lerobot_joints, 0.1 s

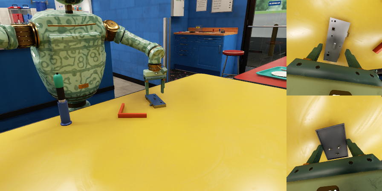R joints 103 66 -117 62 126 -80 -133, 509 -579 44, 0 0 -100, -51 -86 0, 78. L joints 62 48 -57 108 110 -124 -111, 479 252 59, -1 1 -100, -42 -91 0, 74. Torso joints 248. Base. Camera 1204 -444 411, -72 61 -35, 65 76 -3
{"right_j1.pos": 103.0, "right_j2.pos": 66.1, "right_j3.pos": -116.7, "right_j4.pos": 61.7, "right_j5.pos": 126.0, "right_j6.pos": -80.4, "right_j7.pos": -133.5, "right_grip.pos": 71, "left_j1.pos": 62.2, "left_j2.pos": 47.9, "left_j3.pos": -56.6, "left_j4.pos": 108.3, "left_j5.pos": 109.9, "left_j6.pos": -124.0, "left_j7.pos": -110.8, "left_grip.pos": 67, "t1.pos": 247.6, "forward.pos": 0.0, "left.pos": 0.0, "turn_left.pos": 0.0}

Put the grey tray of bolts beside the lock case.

{"right_j1.pos": 106.9, "right_j2.pos": 67.6, "right_j3.pos": -115.7, "right_j4.pos": 63.8, "right_j5.pos": 126.3, "right_j6.pos": -85.9, "right_j7.pos": -130.5, "right_grip.pos": 62, "left_j1.pos": 62.0, "left_j2.pos": 48.0, "left_j3.pos": -56.6, "left_j4.pos": 108.3, "left_j5.pos": 109.8, "left_j6.pos": -123.9, "left_j7.pos": -111.0, "left_grip.pos": 67, "t1.pos": 247.9, "forward.pos": 0.0, "left.pos": 0.0, "turn_left.pos": 0.0}
